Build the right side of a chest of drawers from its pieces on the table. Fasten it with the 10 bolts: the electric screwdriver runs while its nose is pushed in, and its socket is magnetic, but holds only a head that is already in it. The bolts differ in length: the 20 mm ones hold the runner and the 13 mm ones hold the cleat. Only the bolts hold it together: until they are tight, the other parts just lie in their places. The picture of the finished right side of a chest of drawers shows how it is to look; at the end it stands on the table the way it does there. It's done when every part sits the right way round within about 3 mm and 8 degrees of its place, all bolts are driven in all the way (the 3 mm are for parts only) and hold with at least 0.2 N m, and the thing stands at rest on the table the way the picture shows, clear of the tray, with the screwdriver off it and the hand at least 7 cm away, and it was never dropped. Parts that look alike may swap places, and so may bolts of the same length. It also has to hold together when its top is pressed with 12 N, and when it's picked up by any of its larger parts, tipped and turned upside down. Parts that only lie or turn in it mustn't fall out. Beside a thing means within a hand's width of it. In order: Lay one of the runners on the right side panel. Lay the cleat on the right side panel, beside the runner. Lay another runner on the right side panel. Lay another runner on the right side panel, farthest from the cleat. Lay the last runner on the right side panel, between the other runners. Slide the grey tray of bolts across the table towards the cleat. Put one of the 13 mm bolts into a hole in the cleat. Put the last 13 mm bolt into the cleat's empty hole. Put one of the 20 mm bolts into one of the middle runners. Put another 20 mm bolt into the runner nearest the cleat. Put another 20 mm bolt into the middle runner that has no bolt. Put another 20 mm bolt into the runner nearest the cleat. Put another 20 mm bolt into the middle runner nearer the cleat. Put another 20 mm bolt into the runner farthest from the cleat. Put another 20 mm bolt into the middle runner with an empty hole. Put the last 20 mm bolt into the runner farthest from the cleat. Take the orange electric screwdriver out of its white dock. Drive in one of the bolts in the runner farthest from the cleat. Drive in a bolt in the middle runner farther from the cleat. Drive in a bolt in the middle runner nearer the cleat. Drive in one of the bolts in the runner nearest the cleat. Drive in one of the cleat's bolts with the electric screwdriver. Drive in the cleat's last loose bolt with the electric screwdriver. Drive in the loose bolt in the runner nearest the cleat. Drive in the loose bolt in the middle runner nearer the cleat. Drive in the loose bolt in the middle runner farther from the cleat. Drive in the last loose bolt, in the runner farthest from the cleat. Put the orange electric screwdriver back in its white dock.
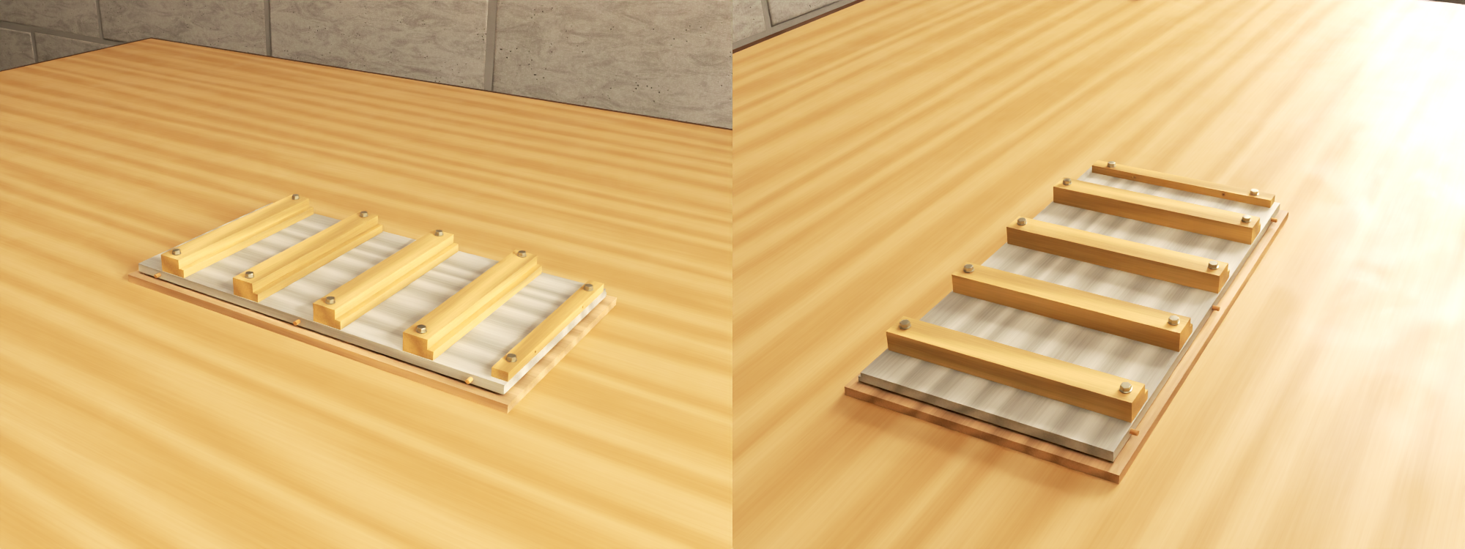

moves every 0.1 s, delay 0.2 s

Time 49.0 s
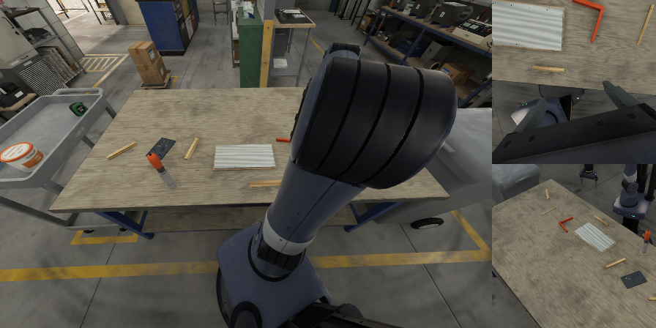C553 R557599354500600500591500542110e526525277

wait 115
R501501500500501500497
R507504503500504500507
R514509506500508500490
R522513509500514500495
R529517511500519500491
R531519512500523500500
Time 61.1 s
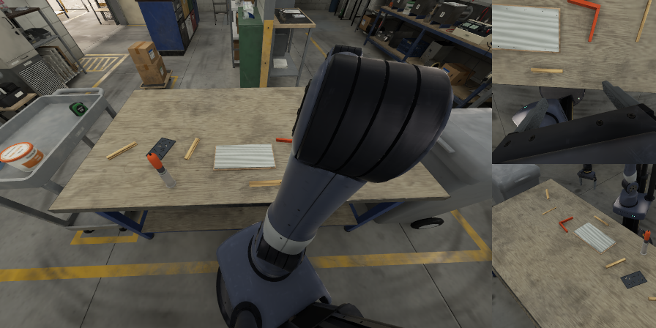C553 R560601355500600500593500537106e528525279

R531519511500526500494
R529517510500526499500
R529517509500526499495
R526517509501526500500
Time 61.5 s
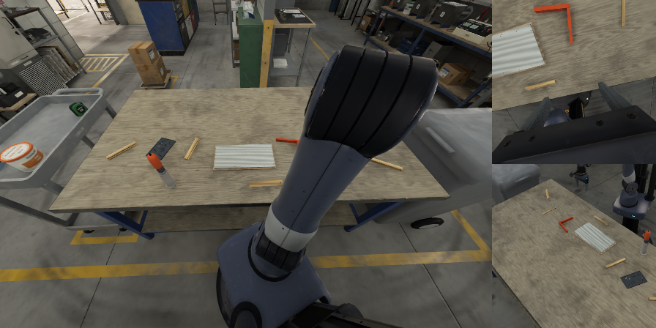C553 R573609360499600500600501504093e534527289

R525517510501527500496
R525517510500527499500
R525517510500527499496
R524517509500527500500
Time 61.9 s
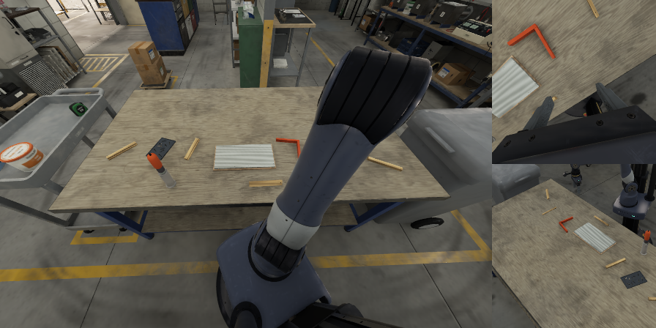C553 R584617364499600500593501464084e541530298

R523518509500528500496
R523518509500528500500
R523517508500527499496
R523517508500526499500
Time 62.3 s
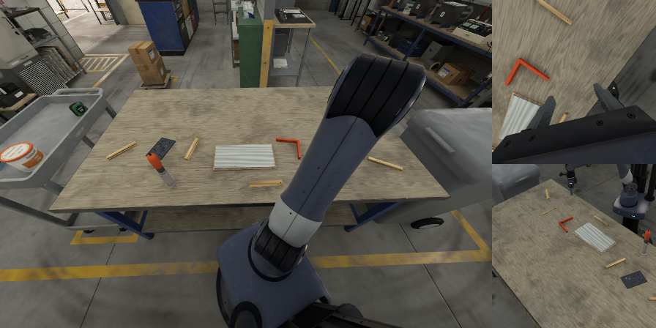C553 R595625368499600500571500430076e549534305

R523518508501527500496
R522519510501527500500
R521519510500527499495
R521520510500526499500
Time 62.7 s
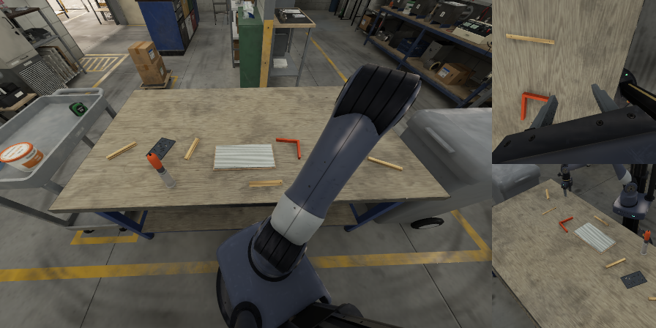C553 R605632372499600500537500407068e557540312

R523520510500526500495
R525522510500526500500
R526523510501526500495
R526524510501524499500
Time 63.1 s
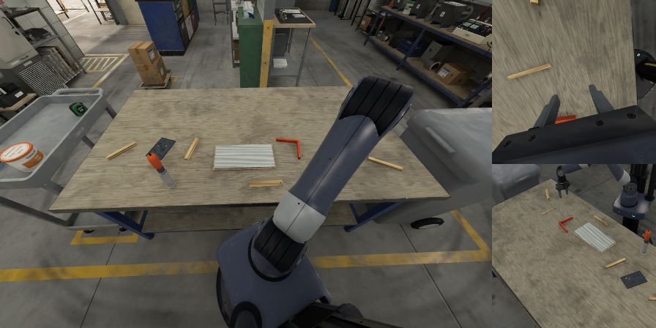C553 R615641377499600499497499400058e565549319

R525524509500520499497
R520520507500515500500
R513513505501510500500
R506506503
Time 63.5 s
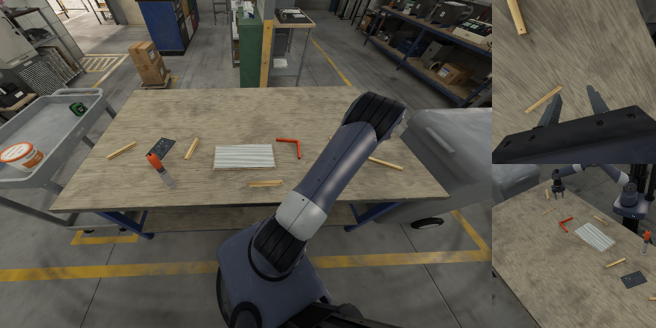C553 R627652381500600499462499408050e574560325

R502502501500501499500
hold
hold
hold
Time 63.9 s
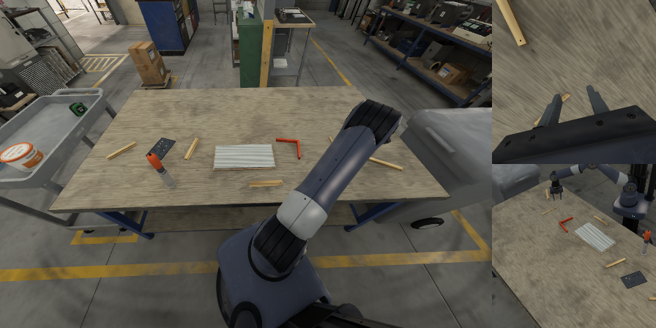C553 R630656383499600500454500411050e577565326

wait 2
B497494500
B491483500
B484470499
B479460499
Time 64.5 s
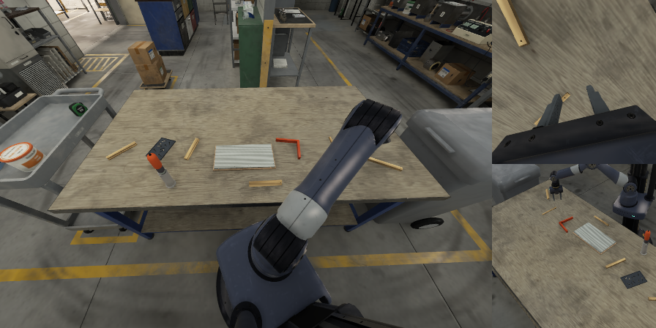C553 R631656383500600500454500411050e577565326

B475453499
B473449499
R500499499 B472447498
B473450498
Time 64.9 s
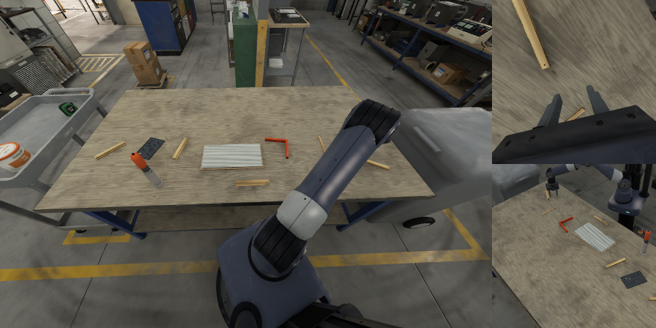C553 R633655386500600500453500412050e579564330

B476455499
B481463500
B487474500
B493487499
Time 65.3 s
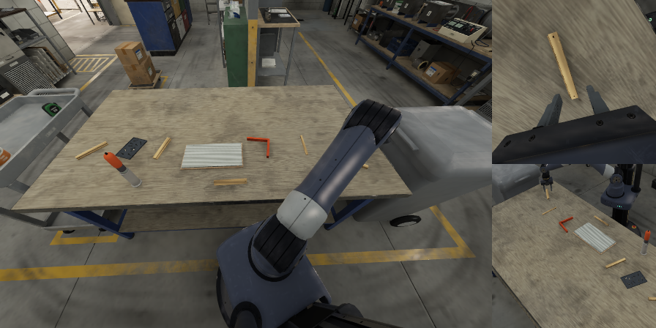C553 R631658385500600500454500411050e577566328

hold
hold
hold
hold
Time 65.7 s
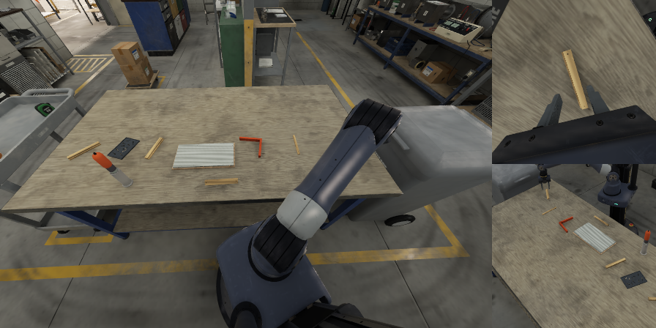C553 R629656385500600500454500411050e575565329

hold
hold
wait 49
R499501499500500500497
R499507498500500500507
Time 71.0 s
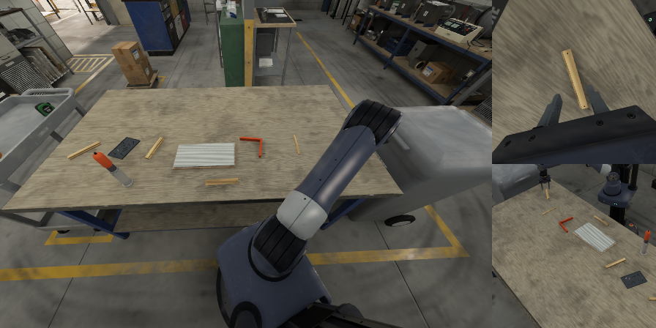C553 R630657385500600500453500411050e576565329

R499514497500500500490
R499520497
R499523498
R500521498
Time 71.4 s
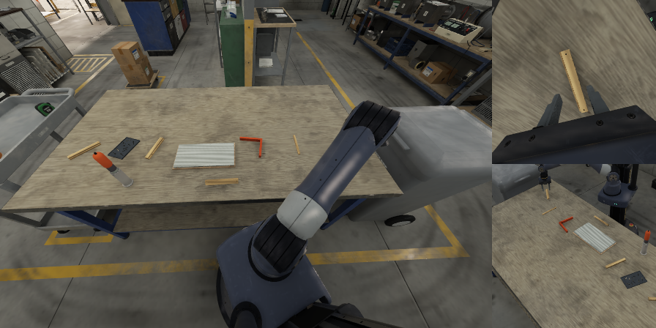C553 R630661384500600500454500411050e576566329

R500515498500499500493
R500512499
R499510500
R499505500
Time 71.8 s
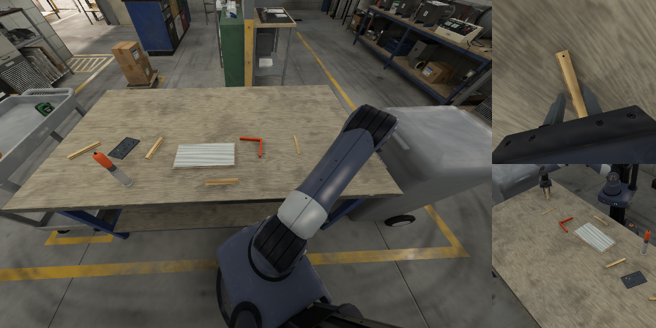C553 R630669384499600499454499411036e578570331

hold
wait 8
R499500499
hold
R499499499500500500464
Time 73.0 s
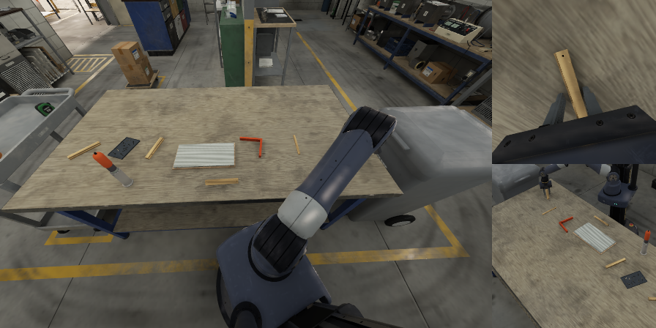C553 R630672384500600500454499411036e579571331

hold
R500499500
hold
hold
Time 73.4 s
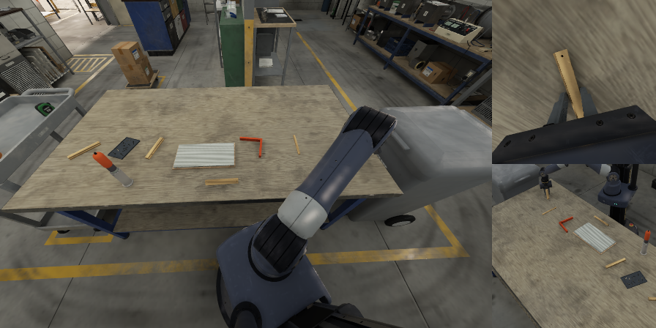C553 R630672384499600499454499411023e579571331

hold
R499497499
R498490500
R495482500500499500500
R484481501500492500500
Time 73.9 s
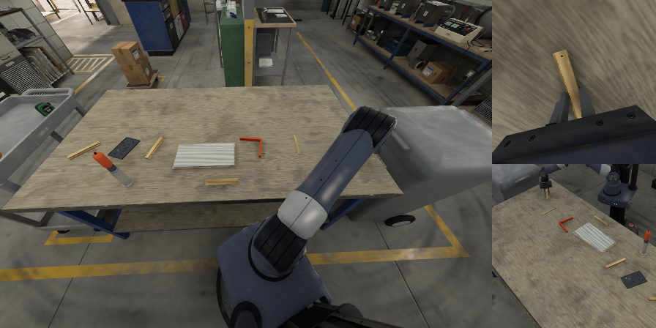C553 R630671384499600499454499411022e579571331

R473484502500484500500
R465489501500479500500
R462491500500476500500
R461493501500473500500
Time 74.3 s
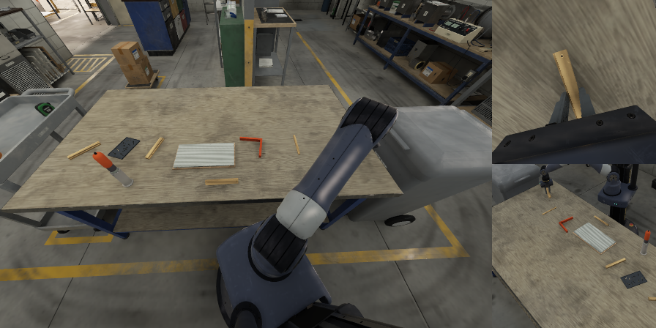C553 R622664385500600499469499405022e574565330

R464494502500473500500
R466495502500473501500
R470496502500474501500
R471497501500473500500
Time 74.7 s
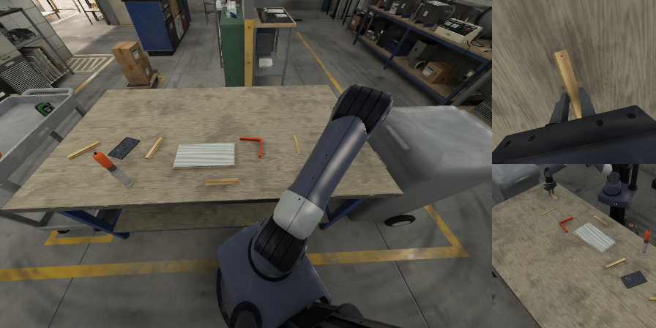C553 R606661385500600500509499400022e565556329

R472496501501473500500
R472496501500473501500
R472496502500473501500
R473496502500473500500
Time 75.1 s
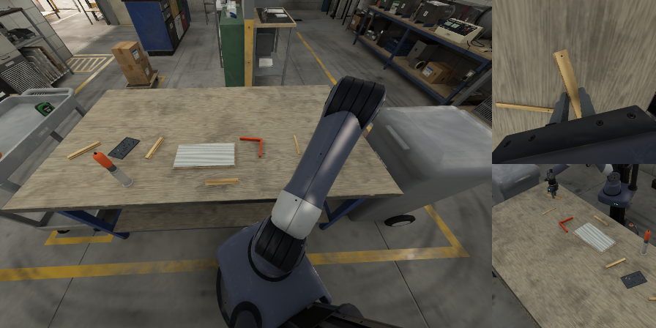C553 R593660386500600500548500412022e558551329

R473495502500473500500
R472495501500472500500
R472496500500472500500
R473497500500472500500
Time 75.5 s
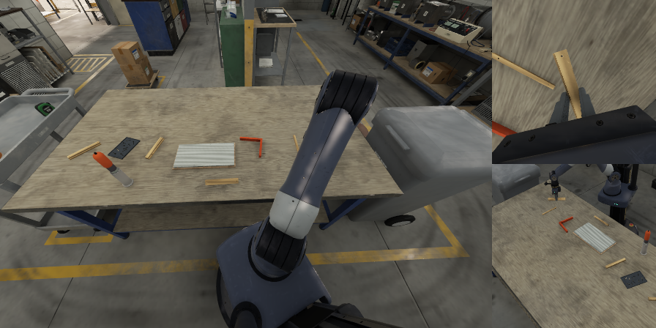C553 R581659387500600500579500438022e552548328

R475499501500473501500
R476498501500473501500
R476497501500473500500
R476497501500473500500
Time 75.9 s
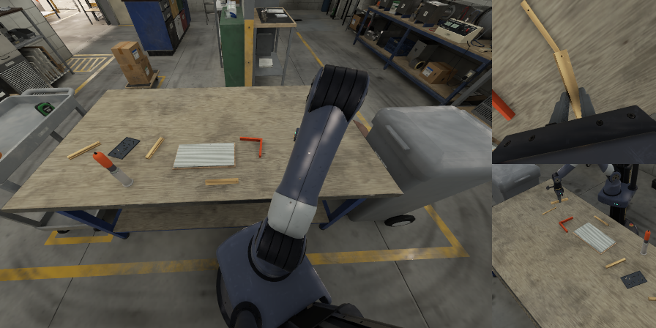C553 R570658388499600499597500476022e546545328

R476499500500472500500
R477499501500473501500
R476499501500472501500
R477499501500473500500
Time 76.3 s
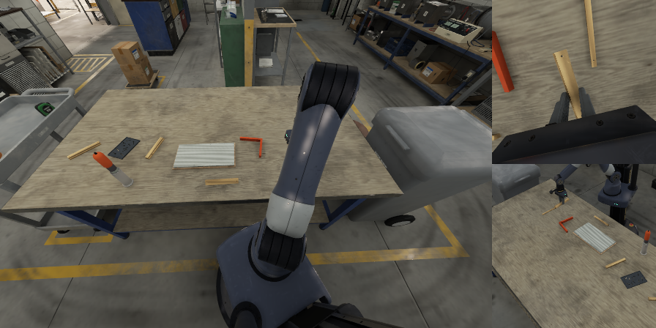C553 R560657388500600499598500518022e541544327

R476498501501473500500
R476498501501472500500
R476498500500472500500
R476498500500473500500
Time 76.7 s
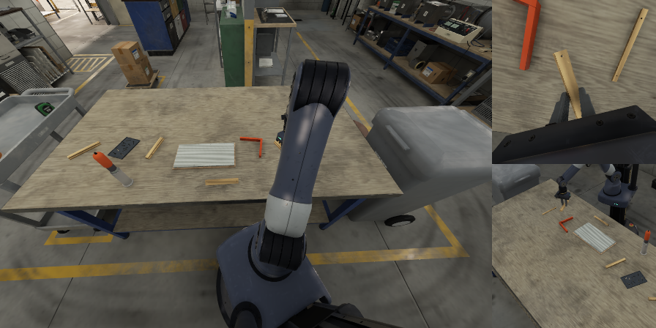C553 R549657389500600500583500556022e536543327

R476499500500473501500
R476499501500472501500
R476498501500473500500
R475499502500473500500
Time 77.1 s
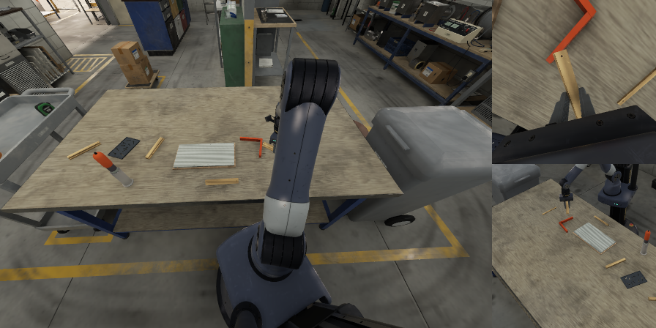C553 R539656389499600499552501585022e531542327

R475500502500473500500
R475500502500472500500
R476500502500472500500
R476500502500473501500
